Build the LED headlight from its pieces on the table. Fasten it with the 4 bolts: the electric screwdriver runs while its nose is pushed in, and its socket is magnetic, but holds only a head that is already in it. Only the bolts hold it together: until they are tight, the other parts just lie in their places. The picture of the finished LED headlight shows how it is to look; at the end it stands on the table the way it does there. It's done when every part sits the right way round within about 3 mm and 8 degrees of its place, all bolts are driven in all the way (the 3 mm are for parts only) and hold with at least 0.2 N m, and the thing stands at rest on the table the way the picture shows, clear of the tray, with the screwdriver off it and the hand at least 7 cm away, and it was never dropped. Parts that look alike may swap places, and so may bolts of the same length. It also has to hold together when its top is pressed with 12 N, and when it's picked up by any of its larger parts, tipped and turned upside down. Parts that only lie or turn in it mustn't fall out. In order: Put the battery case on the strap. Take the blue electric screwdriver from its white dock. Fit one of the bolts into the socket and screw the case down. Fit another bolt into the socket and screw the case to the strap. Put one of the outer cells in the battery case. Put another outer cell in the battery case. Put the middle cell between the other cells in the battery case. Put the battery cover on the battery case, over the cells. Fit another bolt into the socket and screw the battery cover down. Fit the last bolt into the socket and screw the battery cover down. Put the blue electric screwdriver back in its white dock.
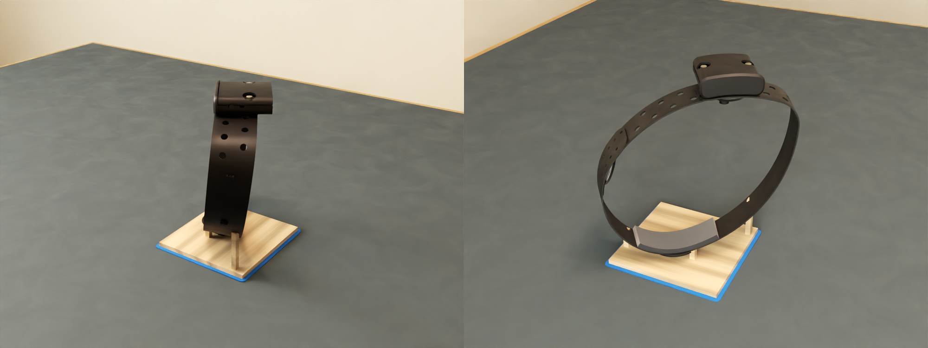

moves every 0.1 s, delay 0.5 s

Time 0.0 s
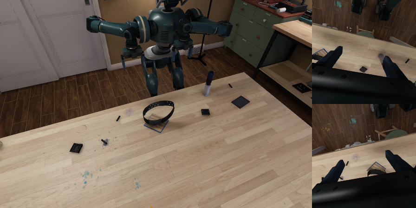C546 R464669492503600500593498536110e405619535 L546667516504600503593495536110e613629540

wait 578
B500498500
B501494500
B502489500
B503485500
B503481500
B503478500
B504474499
B504471499
B505468500
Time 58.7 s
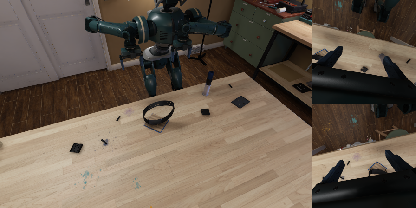C546 R461669490502600500593498536110e401619533 L542667514504600503593495536110e609629538

B505466500
B506464500
B506463499
B506462499
B506461500
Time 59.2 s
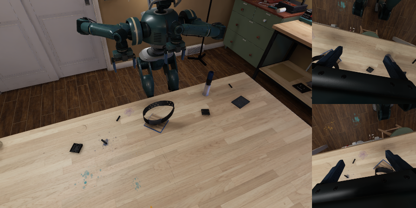C546 R448669483502600500593498535110e389619526 L530667507504600503593495536110e597629531

B506460500
B506461500
B506462499
B506463499
B506465500
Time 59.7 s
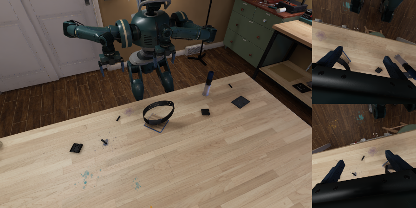C546 R431669473503600500594498535110e371619516 L512667497504600503593495536110e580629521

B505467500
B505470500
B504472499
B504476500
B503479500
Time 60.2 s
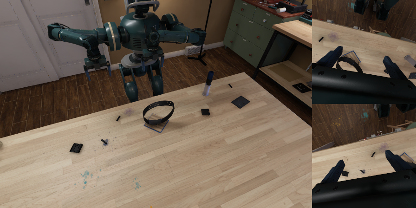C546 R413669463503600500594498535110e354619506 L494667487504600503593495536110e562629511

B503483500
B502487500
B501492500
B500496500
hold
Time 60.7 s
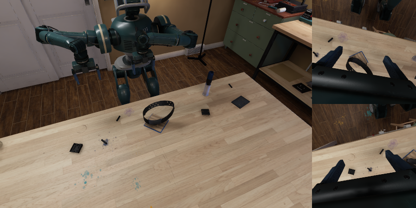C546 R401669456503600500594498535110e341619499 L482667479504600503593495536110e550629504

hold
hold
hold
hold
hold
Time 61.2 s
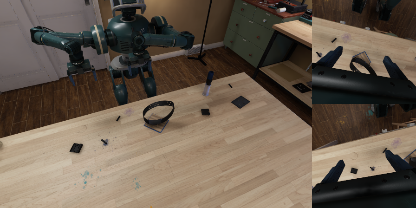C546 R397669454503600500594498535110e338619497 L479667478504600503593495536110e546629502

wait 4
R500502500 L500502500
R500508500 L500508500
R500516500e500516500 L500516500e500516500
R500521500e501524501 L500521500e499523500
R500521500e501524501 L500521500e499524501
R500515500 L500515500
R500507500 L500507500
hold
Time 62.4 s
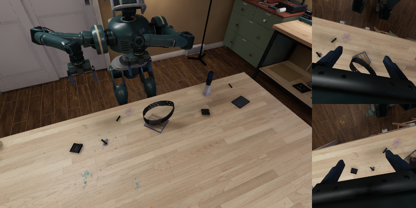C546 R397671454503600500594498535110e338621497 L479669478504600503593495536110e546631501

hold
hold
hold
hold
hold
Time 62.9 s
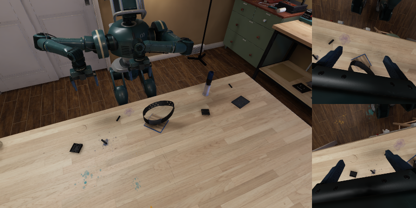C546 R397679454503600500594498535110e338628497 L479676478504600503593495536110e546638501

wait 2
R500500499500502499500
R499500497500505498500
R498499494500508497500
R497499491500512495500e497506503
R497499489500515494500
R497500488501518492500
R496500485502521491500e495516502
R495501483503524490500e496515502
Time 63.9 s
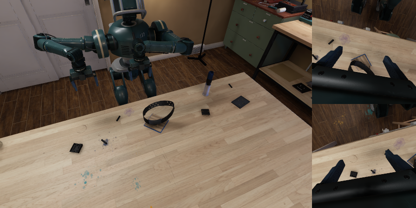C546 R397679453504600500595496531110e337630497 L479677478504600503593495536110e546638501

R496501481503526489500e497517502
R497503479505528488500
R497503477507529486500
R499504475508531486500e500527494
R502507473510531485500e503526492
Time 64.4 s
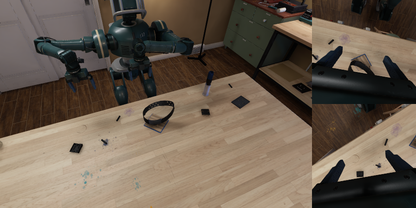C546 R395679447518598498598482499110e335636498 L479676478504600503593495536110e546638501

R504508472513531485500 Le500499500
R508509470515532485500e509526485
R513508468517531485500e510517483
R515506467518531486500e513513481
R520508467520529487500e517519477
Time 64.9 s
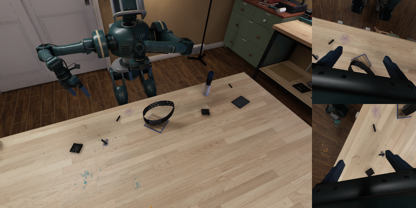C546 R395681437539592494577464447110e334649496 L479676478504600503593495536110e546637501

R525506466521528488500e520513474
R529504467522527490500e523509472
R533501467522526491500e526503471
R534500468523525494500e529498471
R534500470523524497500e530492471
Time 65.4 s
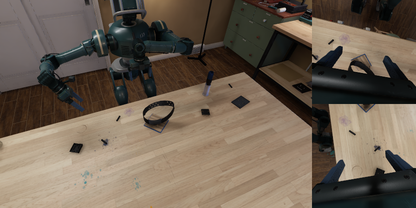C546 R402684421559581493525474407110e342661486 L479676478504600503593495536110e546638501

R531500473523523501500e530486473
R524502478522522505500e528482476
R514505483520520509500e524480481
R503508487518519511500e520479486
R494508489516519513500e517478489
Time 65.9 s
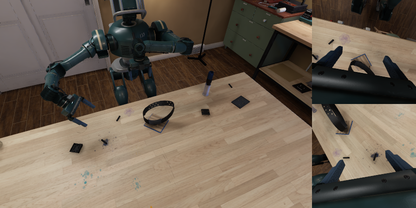C546 R420685403568574495477515404110e356662470 L479676478504600503593495536110e546638501

R488507491514518515500e515477491
R481506492512518516500e513479493
R477501492510518515500e511478495 Le500502500
R474497493508519515500
R471494493507519515500e509481498
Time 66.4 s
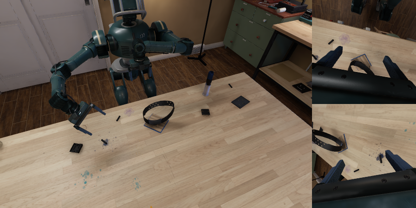C546 R428687392556583500440540431110e369651460 L479676478504600503593495536110e546637501

R470490493505518514500
R469489495504517513500e508480500
R470489496503516512500
R471486496502516511500e506484501
R473486498502515510500
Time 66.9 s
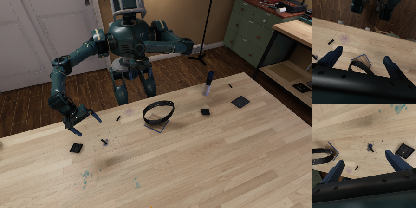C546 R417688387532595503412530464110e375641458 L479677478504600503593495536110e546638501

R475486499501513509500e504486501
R477487499501511508500
R481487499500510506500
R484490500500508505500
R487492500500506504500e501492502
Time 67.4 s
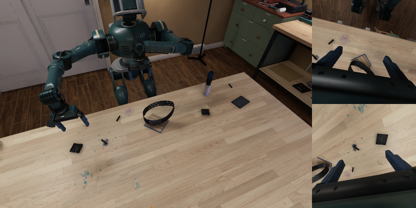C546 R401682384511599502401511495110e378632458 L479676478504600503593495536110e546638501

R491494500500504503500
R496496500500503502500
hold
hold
hold
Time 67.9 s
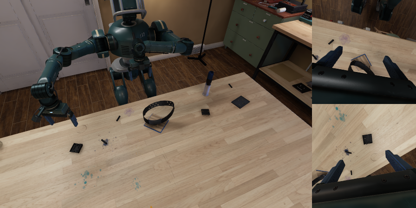C546 R391676384500600502401499513110e379628459 L479677478504600503593495536110e546638501

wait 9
R500506501500500500464
R500522502
R500539502
R500550501
R500553501
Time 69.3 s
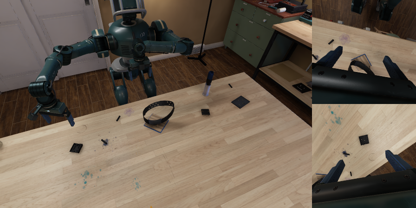C546 R389675384497600502401497517110e380627459 L479677478504600503593495536110e546638501

R500553501
R500552500
R499552498499500499500
R499550498
R500546499
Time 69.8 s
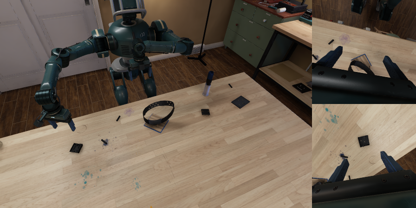C546 R389692384497600503401497517077e375634459 L479677478504600503593495536110e546638501

R501536500
R500519500
hold
hold
hold
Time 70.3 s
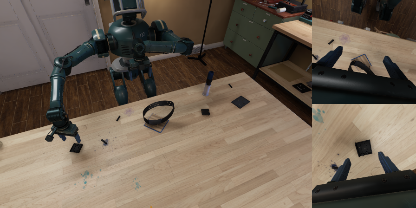C546 R389719384498600502401498517074e376647457 L479677478504600503593495536110e546638501

hold
hold
hold
hold
hold
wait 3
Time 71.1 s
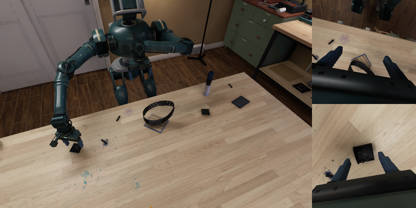C546 R389726384498600502401498517074e377649457 L479677478504600503593495536110e546638501

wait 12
R500502500
R500509500
R499515499499500500500
R499517499
R500515500
R501509500
R500503500
hold
hold
hold
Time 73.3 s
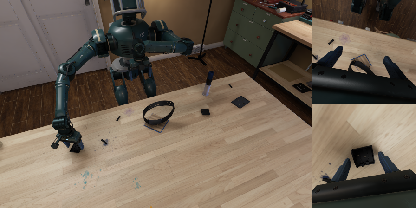C546 R388732384498600501401498517074e378653456 L479677478504600503593495536110e546638501

hold
R500499499
hold
hold
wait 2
R500500500500500500494
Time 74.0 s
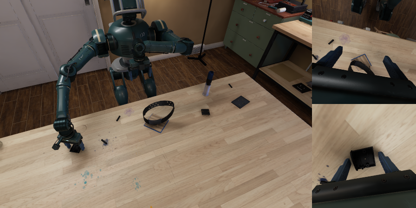C546 R388734384498600501401498517074e378654456 L479677478504600503593495536110e546638501

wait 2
R500500500500500500494
hold
R500500500500500500494
hold
R500500499500500500494
hold
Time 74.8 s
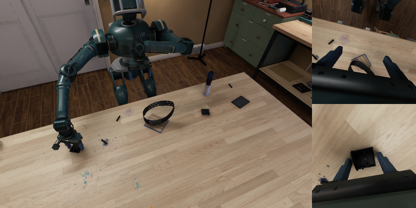C546 R389734384498600501401498517064e379654456 L479677478504600503593495536110e546638501

R500500500
R500500501500500500494
hold
R500500500
hold
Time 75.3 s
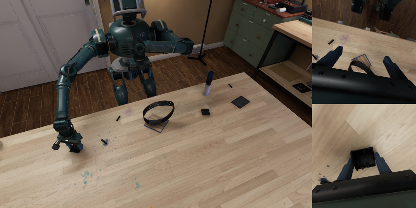C546 R388734384498600501401498517054e379654456 L479677478504600503593495536110e546638501

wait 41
R500499500
R500491500
R500482499
R500476499
R500475500
R500470500
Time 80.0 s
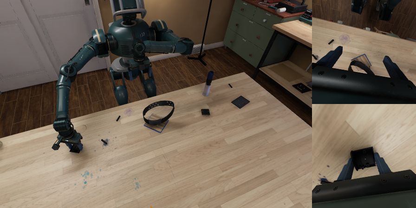C546 R389734384498600501401498517053e379654456 L479677478504600503593495536110e546638501

R500463500
R500458499
R500457499
R500460500
R500466501
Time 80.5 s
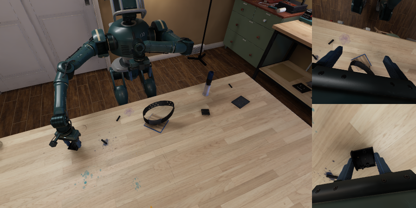C546 R389723383498600501401498517053e376647457 L479677478504600503593495536110e546638501

R500480501
R500493500
hold
hold
hold
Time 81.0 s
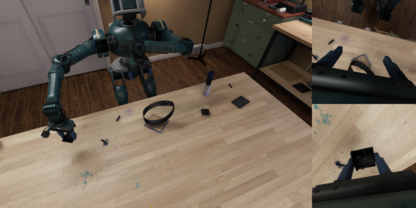C546 R389702383498600501401498517053e374638459 L479677478504600503593495536110e546638501

B500501500
B500504500
B500507500
B500511500
B500515500
B500519500
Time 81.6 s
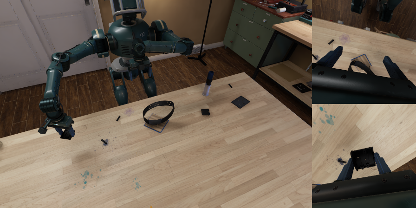C546 R389698383498600501401498517053e374637459 L479677478504600503593495536110e546638501

B500521500
B500524500
B500527500
B500530501
B500533501
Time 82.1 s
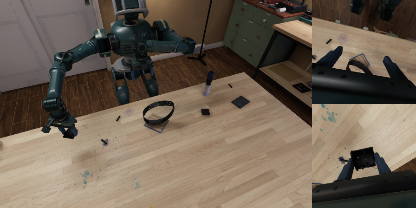C546 R393699385498600501401498517053e380637461 L484677480504600503593495536110e552638504

B500535500
B500536500
B500537500
B500539500
B500540500
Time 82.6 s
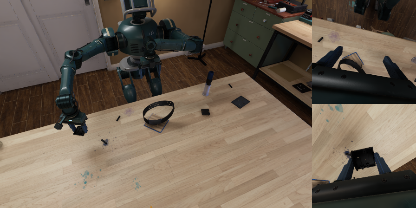C546 R407699390498600501401498517053e394637466 L497677485504600503593495536110e566638509

B500540501
B500540501
R500500500 B500540500
B500539500
B500538500
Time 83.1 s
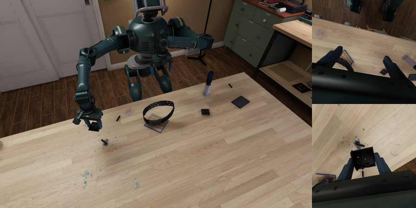C546 R425699397498600501401498517053e413637473 L515677492504600503593495536110e585638516

B500536500
B500535500
B499533500
B499531500
B500528501
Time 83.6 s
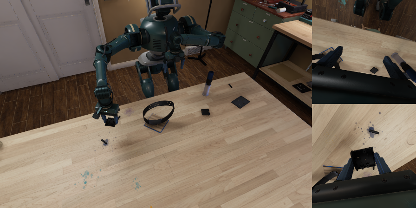C546 R445698405498600501401498516053e432637481 L535677499504600503593495536110e605638524

B500525501
B500522500
B500519500
B500516500
B500512500
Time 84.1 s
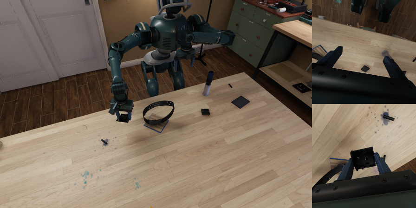C546 R462698412498600501401498516053e448637487 L552676506504600503593495536110e620638530

B500508500
B500504500
hold
hold
hold
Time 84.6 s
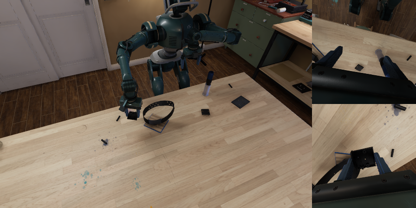C546 R472698415498600501401498516053e457637491 L562677510504600503593495536110e629638534

hold
hold
hold
hold
hold
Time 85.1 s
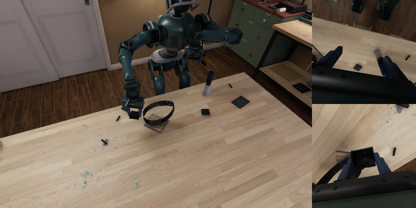C546 R473698416498600501401498516053e458637491 L563677510504600503593495536110e630638534

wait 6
R502498501500501500500
R510490503500509500500
R519481506500517500500
R527472510500523500500
R531468513501527500500
R533466514501528499500
R534467514501529499500
R535472514501529500500
R537478514501530500500
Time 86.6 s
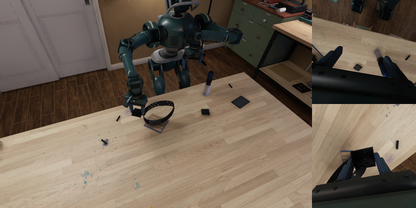C546 R480691418498600501407498537053e458633492 L563677510504600503593495536110e630638534

R539487516501530500500
R541495518500530500500e511487500
R542504518500529500500
R542509517500528499500
R535515514501523499500
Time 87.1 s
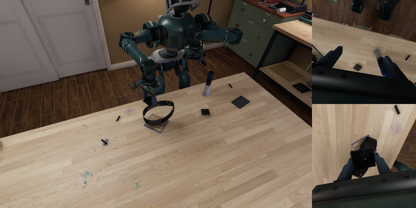C546 R497676424499600503438497579053e462624493 L563677510504600503593495536110e630638534

R526517511501517500500
R515520507500510500500
R507520504500505500500
R501514501
hold
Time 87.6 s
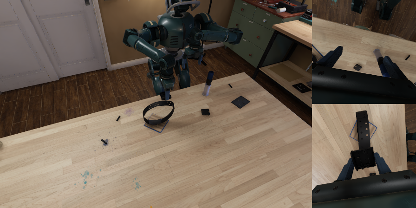C546 R517678433500600503484497599053e468620492 L563677510504600503593495536110e630638534

hold
hold
hold
hold
hold
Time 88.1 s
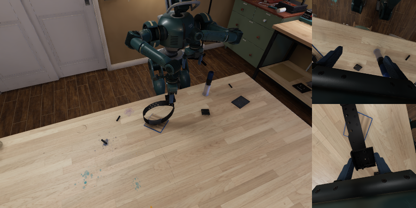C546 R521686435500600503494497600053e470622491 L563677510504600503593495536110e630638534

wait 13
R498501500
R493501499
R488502498
R487502497
R487502497
R487502497
R488503498
R491504498
R494504499
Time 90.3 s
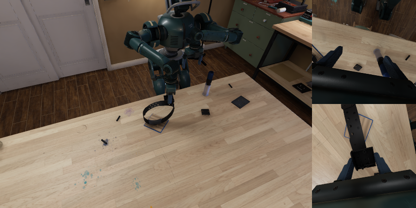C546 R518686435501600503493497600053e467622491 L563677510504600503593495536110e630638534

R497504500
R499504500
hold
hold
hold
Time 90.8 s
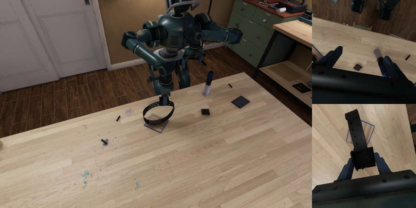C546 R512688433501600503494497600053e464624492 L563677510504600503593495536110e630638534

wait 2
R501501501
hold
R500501502
R500501502
R500502501
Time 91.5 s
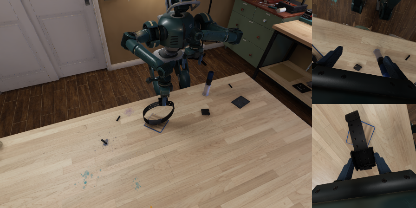C546 R511689433500600503494497600053e464624492 L563677510504600503593495536110e630638534

R500502500
R500502500
R500500500
hold
hold
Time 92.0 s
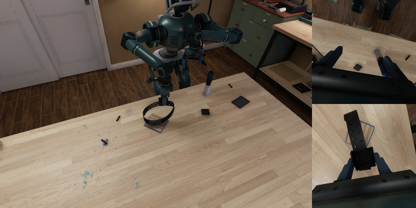C546 R512690434500600503493497600053e463624492 L563677510504600503593495536110e630638534

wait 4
R500502500
R500503499
R500505499500499500500
R500506498500498500500
R500505499500500500500
R501505500501503500500
R500505501501501500500
R499505502501497500500
R498505502501499500500
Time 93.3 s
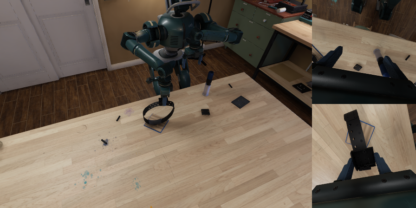C546 R512690434500600502493498600053e463624492 L563676511504600502593495536110e630638534

R498505501501503500500
R498506500502501500500
R498505500502497500500
R499505499501499501500
R500506499501503501500
